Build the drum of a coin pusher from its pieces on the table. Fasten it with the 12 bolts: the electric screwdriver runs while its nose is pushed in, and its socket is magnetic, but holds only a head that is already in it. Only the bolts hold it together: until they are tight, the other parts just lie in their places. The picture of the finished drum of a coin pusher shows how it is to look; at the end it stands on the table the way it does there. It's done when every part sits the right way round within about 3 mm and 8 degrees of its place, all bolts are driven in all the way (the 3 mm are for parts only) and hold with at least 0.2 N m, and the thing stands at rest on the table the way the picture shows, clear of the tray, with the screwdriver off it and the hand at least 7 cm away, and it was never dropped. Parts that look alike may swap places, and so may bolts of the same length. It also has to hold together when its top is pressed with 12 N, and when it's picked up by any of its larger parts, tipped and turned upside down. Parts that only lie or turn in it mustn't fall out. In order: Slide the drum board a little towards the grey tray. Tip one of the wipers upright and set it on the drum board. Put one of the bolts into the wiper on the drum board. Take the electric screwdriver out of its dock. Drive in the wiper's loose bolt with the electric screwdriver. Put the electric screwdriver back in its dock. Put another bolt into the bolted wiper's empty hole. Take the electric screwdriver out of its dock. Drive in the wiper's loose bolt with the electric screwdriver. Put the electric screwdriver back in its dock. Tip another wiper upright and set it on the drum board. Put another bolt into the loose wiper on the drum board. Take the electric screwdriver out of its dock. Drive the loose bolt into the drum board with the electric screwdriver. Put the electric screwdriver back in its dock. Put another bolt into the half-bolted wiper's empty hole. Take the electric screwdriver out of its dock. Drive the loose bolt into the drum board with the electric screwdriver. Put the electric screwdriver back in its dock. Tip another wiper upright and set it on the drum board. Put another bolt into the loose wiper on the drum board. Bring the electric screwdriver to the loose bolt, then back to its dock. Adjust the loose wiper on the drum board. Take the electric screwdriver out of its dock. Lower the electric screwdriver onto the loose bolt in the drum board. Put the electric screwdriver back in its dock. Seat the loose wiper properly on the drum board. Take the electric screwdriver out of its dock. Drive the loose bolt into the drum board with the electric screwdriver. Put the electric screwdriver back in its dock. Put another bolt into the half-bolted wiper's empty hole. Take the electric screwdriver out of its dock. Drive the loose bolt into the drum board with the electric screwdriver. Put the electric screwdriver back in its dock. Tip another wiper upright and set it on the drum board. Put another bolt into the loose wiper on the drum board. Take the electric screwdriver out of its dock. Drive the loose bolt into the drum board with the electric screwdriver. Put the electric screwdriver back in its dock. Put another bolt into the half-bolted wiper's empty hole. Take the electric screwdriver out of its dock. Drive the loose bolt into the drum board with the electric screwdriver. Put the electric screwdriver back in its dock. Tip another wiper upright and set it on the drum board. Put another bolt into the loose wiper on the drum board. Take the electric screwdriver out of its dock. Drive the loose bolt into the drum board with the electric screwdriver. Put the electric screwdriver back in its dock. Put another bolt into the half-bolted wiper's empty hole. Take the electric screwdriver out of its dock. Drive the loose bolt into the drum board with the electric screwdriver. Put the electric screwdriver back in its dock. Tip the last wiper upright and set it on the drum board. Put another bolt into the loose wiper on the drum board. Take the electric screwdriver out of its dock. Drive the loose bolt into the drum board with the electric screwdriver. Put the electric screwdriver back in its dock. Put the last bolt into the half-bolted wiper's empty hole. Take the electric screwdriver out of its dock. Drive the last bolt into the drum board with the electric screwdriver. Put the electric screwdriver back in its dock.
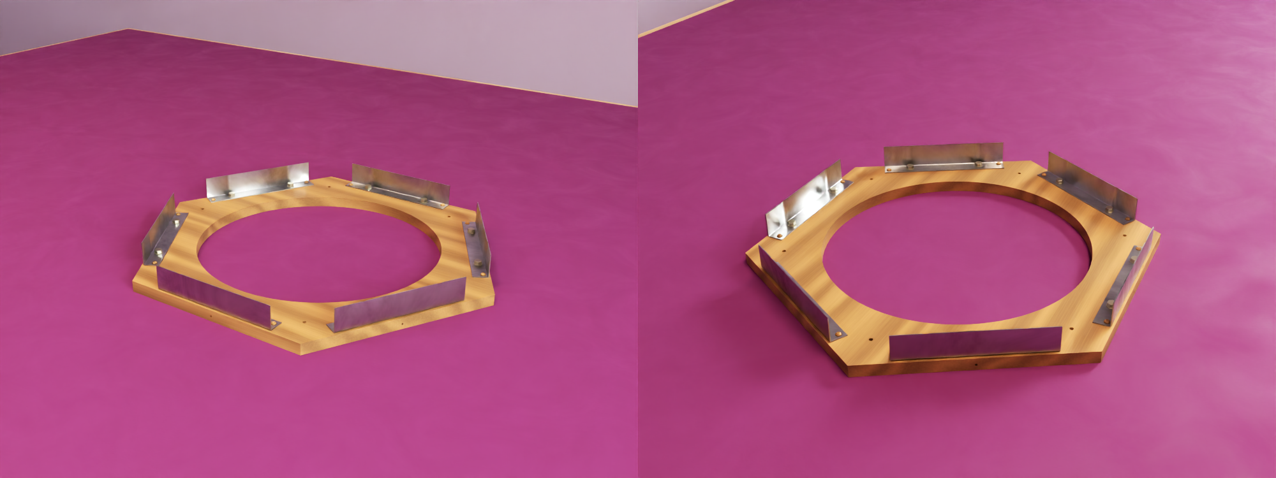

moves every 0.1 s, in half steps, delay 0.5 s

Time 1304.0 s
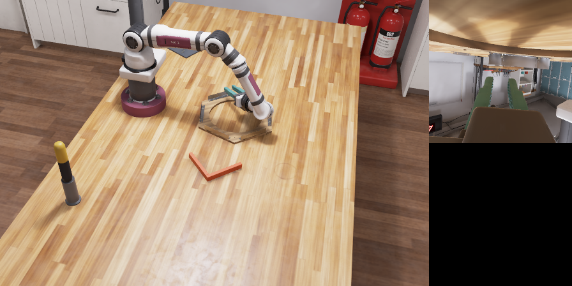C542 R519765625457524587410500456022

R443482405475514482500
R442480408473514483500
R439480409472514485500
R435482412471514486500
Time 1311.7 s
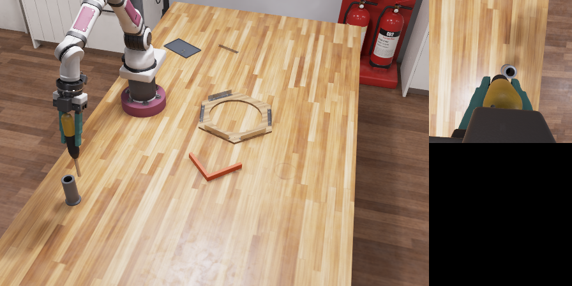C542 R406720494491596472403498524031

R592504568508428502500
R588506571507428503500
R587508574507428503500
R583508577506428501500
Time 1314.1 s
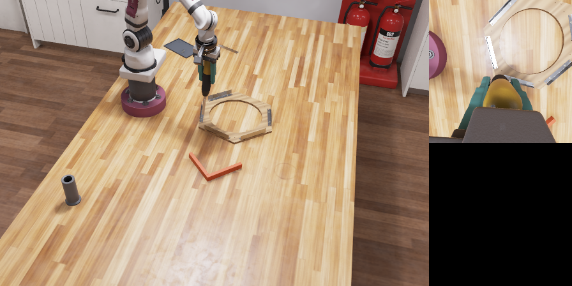C542 R501731591501598520596505474031

R526510590508472497500
R516514569505488498500
R504518542
R500516520
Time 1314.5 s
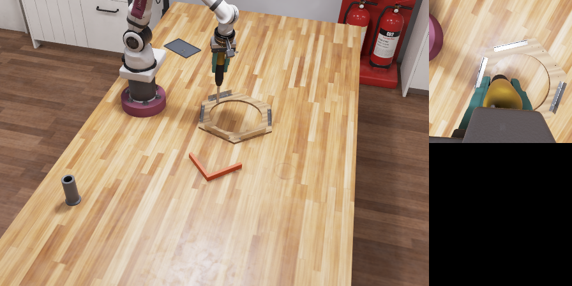C542 R511733611491597524596503526031

hold
hold
hold
hold
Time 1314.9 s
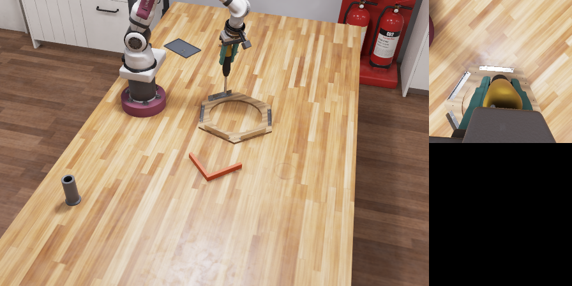C542 R516735627487596525590501544031

hold
hold
hold
hold
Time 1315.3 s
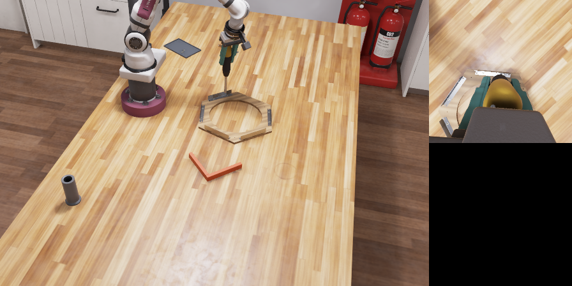C542 R516738629487596526590500544031

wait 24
R500500500
R505506504
R510516511
R513520515
R508512511
hold
hold
hold
hold
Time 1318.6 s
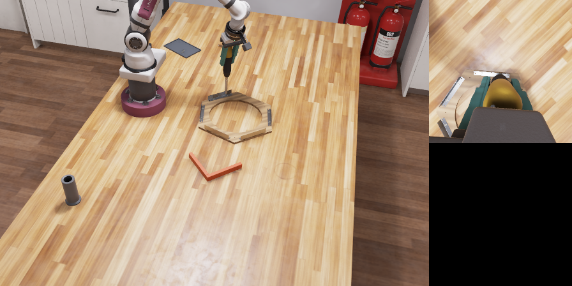C542 R517740631487596526590500544031

hold
hold
hold
hold
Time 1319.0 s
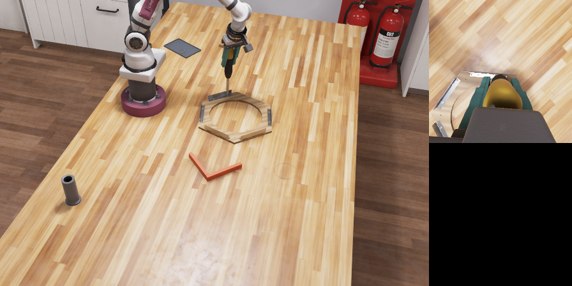C542 R518741631487596526590500544031

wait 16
R499498497503500499500
hold
hold
hold
hold
hold
hold
hold
hold
hold
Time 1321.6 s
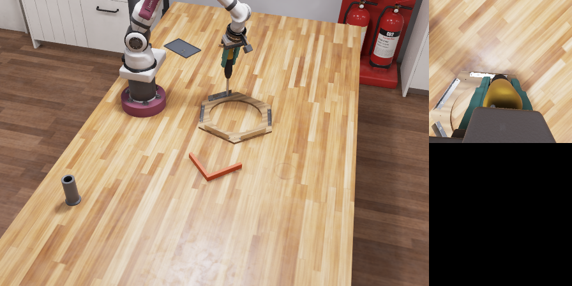C542 R518741631488596527590499544031

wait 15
R500502500
R500506500
R500506500
hold
hold
hold
hold
hold
hold
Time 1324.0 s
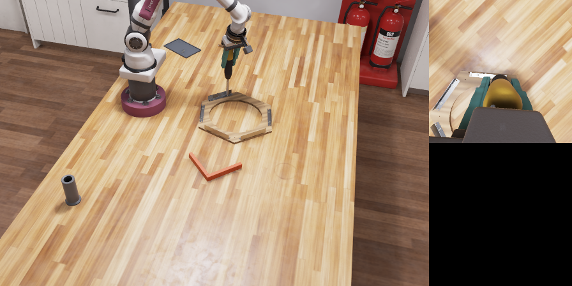C542 R518742631488596527590499544031

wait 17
R500502500
R500504500
R500506500
R500508500
R500508500
hold
hold
hold
hold
R500506500
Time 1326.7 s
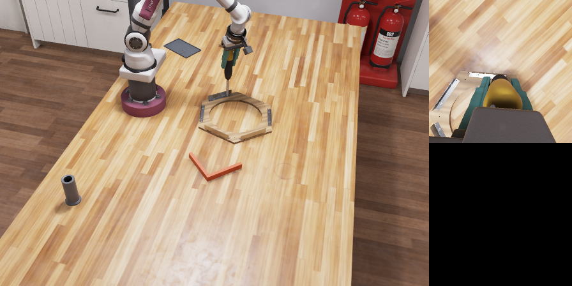C542 R518743631488595527590499544031

hold
hold
hold
R500506500
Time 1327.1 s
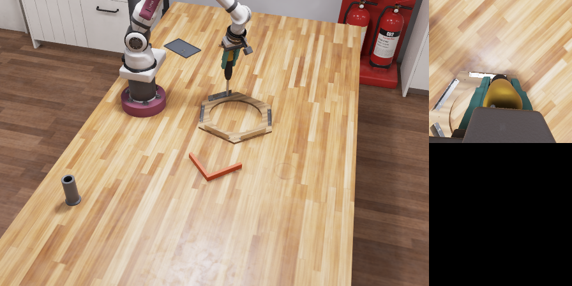C542 R518743631488595527590499544031

hold
hold
hold
hold
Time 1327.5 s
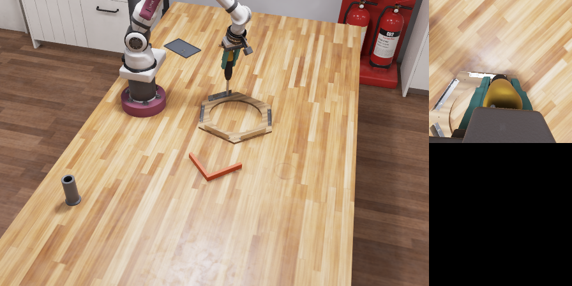C542 R518743631488595527590499544031

hold
R500506500
hold
hold
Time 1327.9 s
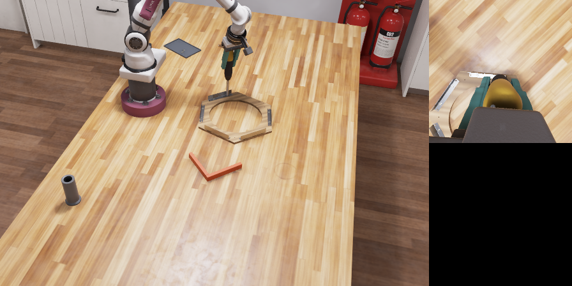C542 R518743631488595527590499544031

hold
hold
hold
hold
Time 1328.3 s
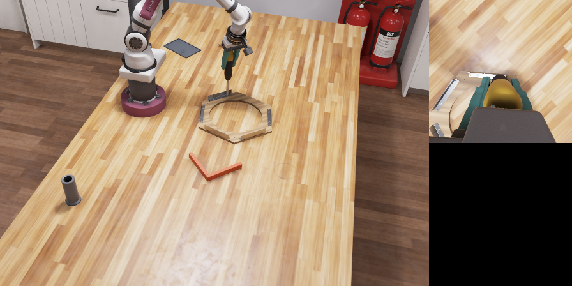C542 R518743631487595527590499544031

R499506502
hold
hold
hold
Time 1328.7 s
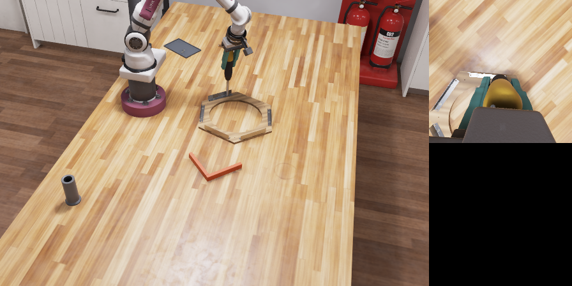C542 R518743631487595527590499544031

hold
hold
hold
hold
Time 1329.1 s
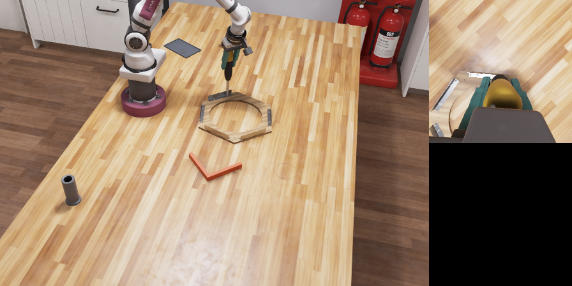C542 R518744631488596527590499544031

hold
hold
hold
hold
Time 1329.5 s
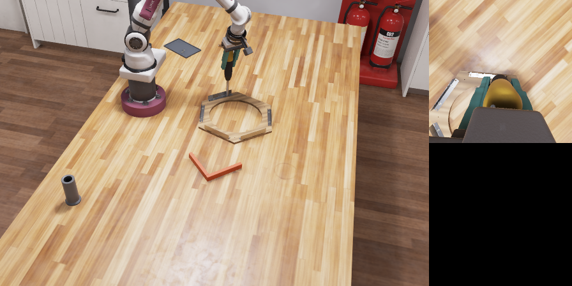C542 R518744631488596527590499545031

hold
hold
hold
hold
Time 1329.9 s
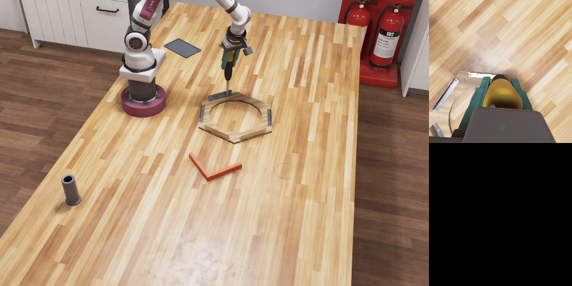C542 R518744631488596527590499544031

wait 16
R500506500
R502506501499500502500
R505506503497500505500
R508506502497500507500
R510506502496500509500
R512508503495500511500
R514508504494500513500
R514508504494502513500
R514508504495502511500
R512508503495500511500
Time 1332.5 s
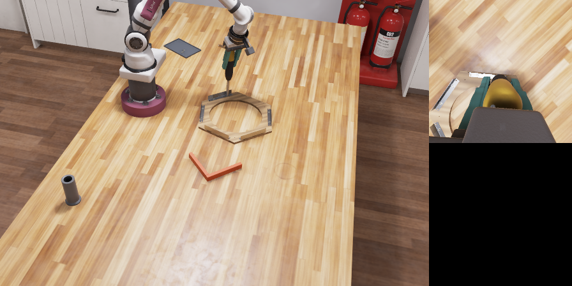C542 R519744632484595526590503544031

R512508503495500511500
R510508502496500509500
R510508502496500509500
R510508502496500509500
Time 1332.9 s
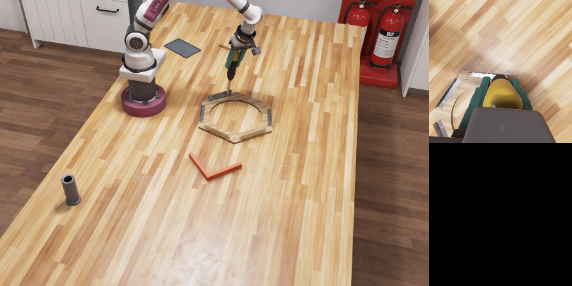C542 R522744633476594523589512544031

R508508502496500509500
R507508503496500509500
R507510503496500509500
R506510501496500509500
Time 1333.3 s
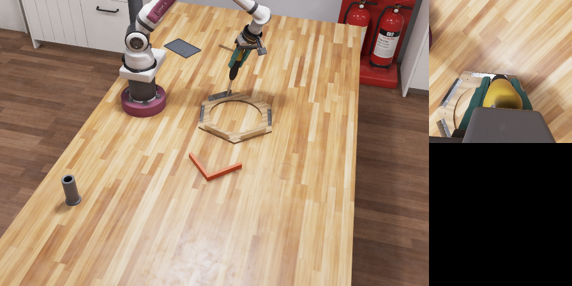C542 R525744633467592520588522543031

R506508501497500507500
R506508501497498507500
R505508503496498509500
R505510503497500507500
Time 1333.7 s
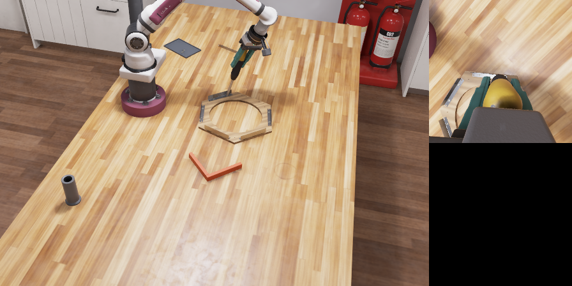C542 R527745634461590518586529542031

R505510503495500506500
R506508501497500507500
R504508500497500507500
R504508500497500505500
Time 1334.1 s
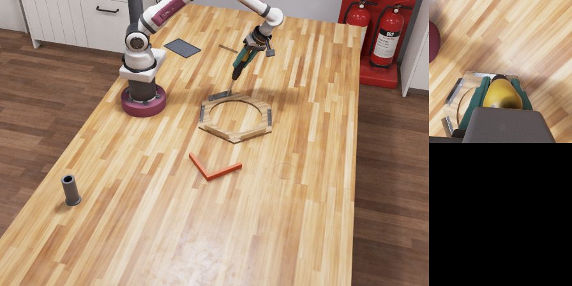C542 R529745635456588516584535542031

hold
R503504499499500502500
R503500499
R503496499
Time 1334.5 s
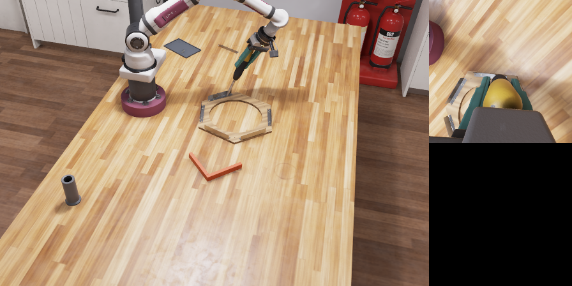C542 R530746635451586514582540541031

R504492502
R505488503
R507482503
R508482502
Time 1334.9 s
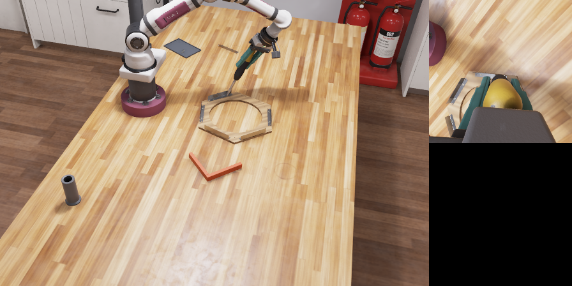C542 R531746636449585514581542540031

R508482502
hold
R502494501
hold
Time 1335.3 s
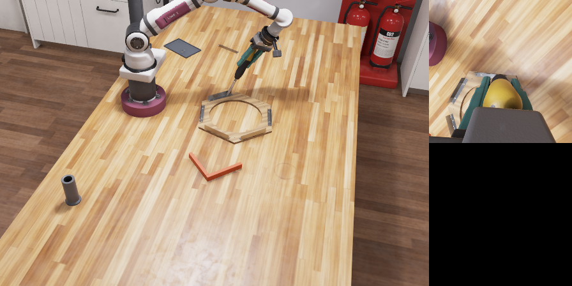C542 R532745636449585513581542540031

hold
hold
hold
hold
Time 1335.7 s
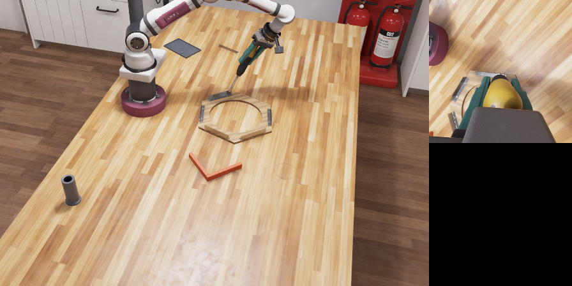C542 R533742636449585514581542540031

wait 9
R505492494
R510484485
R504480460498504499500
R489480429496510500500
R475482408492522498500
R465486401486536496500
R458486401482548496500
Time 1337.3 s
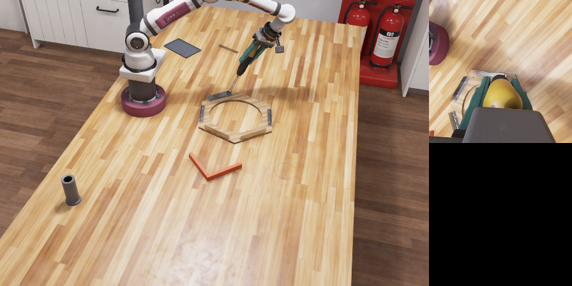C542 R534740635449585514581542540031

R454484401480554495500
R450484404480556495500
R448486405481558498500
R445486405480560500500
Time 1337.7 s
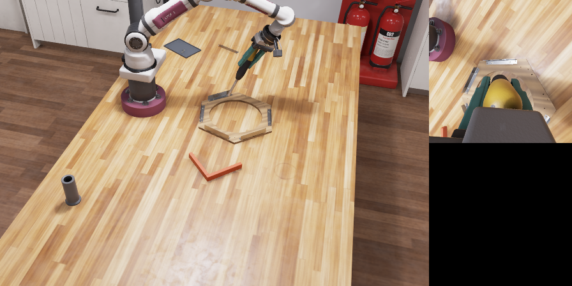C542 R530737618453587517587542525031

R441486406480560500500
R440488407480560500500
R440488407481562498500
R438488407482562500500
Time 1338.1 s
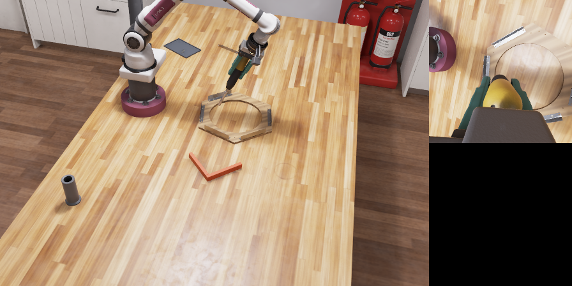C542 R522735601464591522591539489031

R437488408482562500500
R436488410482562500500
R434488409482564500500
R431488408484564501500
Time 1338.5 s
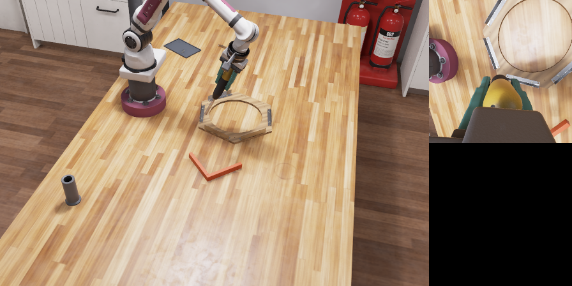C542 R508732579477594524575532442031

R428488409484564501500
R427488412484564501500
R423488415484564501500
R421488419484562501500
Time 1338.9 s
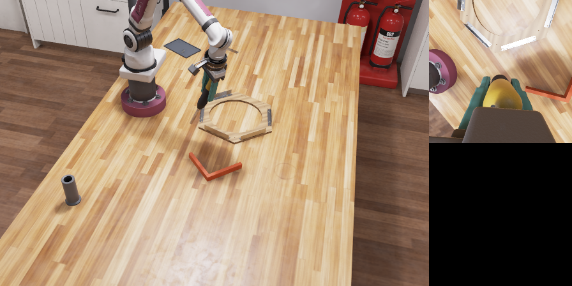C542 R495730560489597521542523412031

R420488420484564501500
R419488419485564499500
R415488422485566499500
R414488424487566500500
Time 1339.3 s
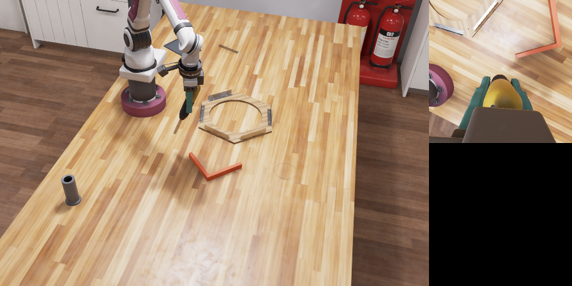C542 R479728542497599514499514401031

R413486428487566500500
R409486430485566499500
R408486432485568499500
R406488436485568499500
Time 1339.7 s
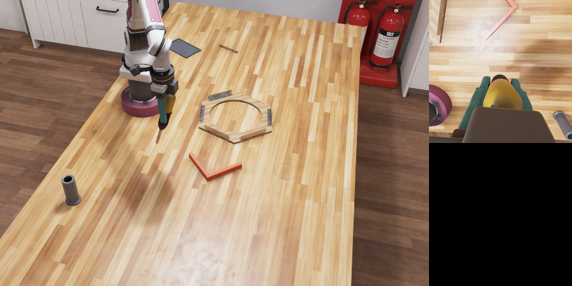C542 R465726528503600505461506408031

R406488438485568499500
R401488442483570499500
R400486446483570499500
R397486451483570499500
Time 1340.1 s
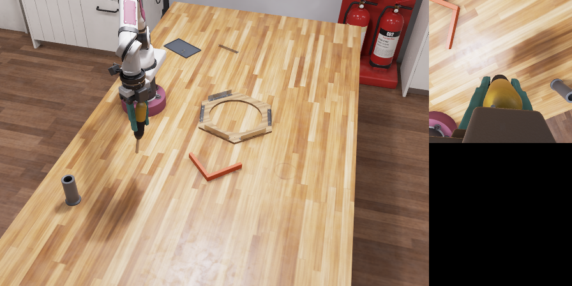C542 R444723512504600493420499441031

R398488454483568499500
R405492462485558499500
R415494469488544501500
R429496477493528501500
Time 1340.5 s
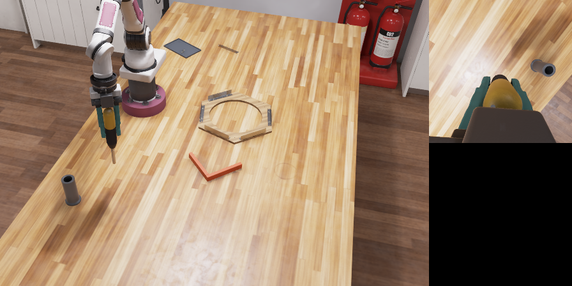C542 R424721501500598482401497485031

R441498483
R457502493497504501500
R470510499
R481520502
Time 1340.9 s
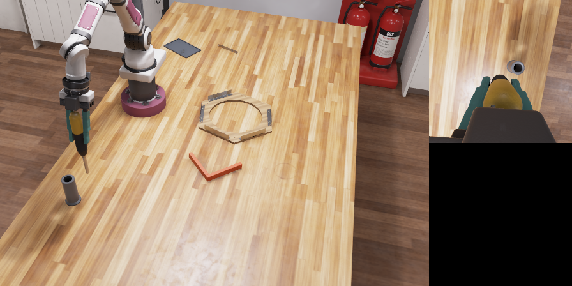C542 R405719494492596474403499526031

R492534503
R499548502
R500558500
R500562500
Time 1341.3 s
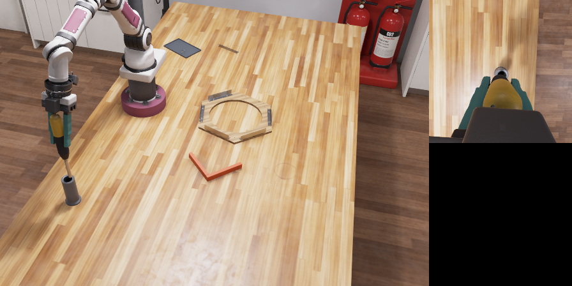C542 R395720492490596473405499531031

R500560500
R502552501
R502538501
R501526503
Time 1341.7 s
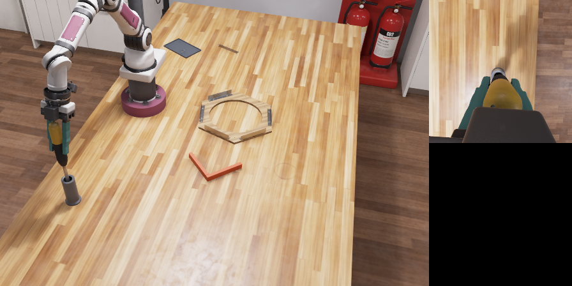C542 R394728492490596473405499531031

R500518500500500500525
R500512500
hold
R499502502
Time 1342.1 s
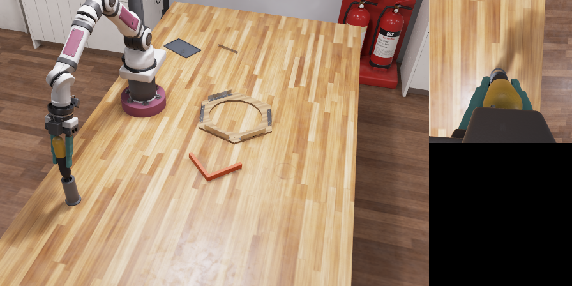C542 R394741492490596473405499531031

hold
hold
hold
hold
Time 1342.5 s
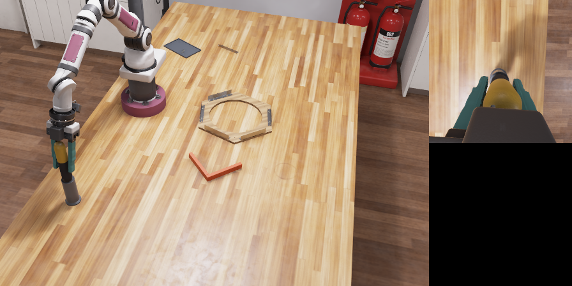C542 R394744492490596473405499531052

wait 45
R502500505
R508496521
R514494540
R522494566
R536496573
R564496548
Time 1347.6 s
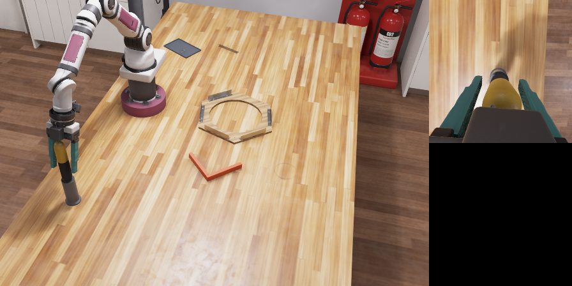C542 R394744492490596473405499531056

R591498519
R605500512503498499500
R608502520502494496500
R607504531503488495500
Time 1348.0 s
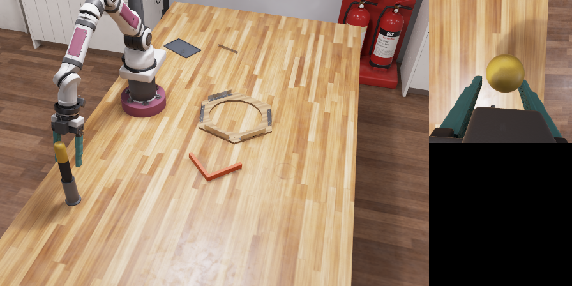C542 R398743502490595472405499531056

R603506540503484495500
R600506550504482495500
R597508557504480495514
R595508561505478494500
